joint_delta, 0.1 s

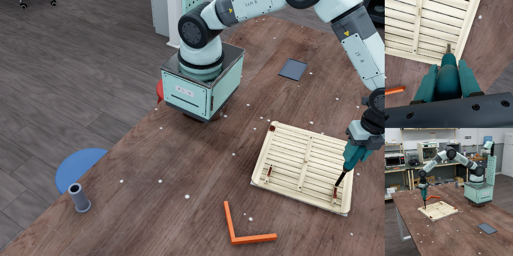R joints 2 50 -11 80 11 51 40, 569 -115 187, -1 0 -100, 82 57 -1, 34. Camera 485 -837 903, -37 57 -73, 84 54 0

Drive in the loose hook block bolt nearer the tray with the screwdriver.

R500503500504501490500466
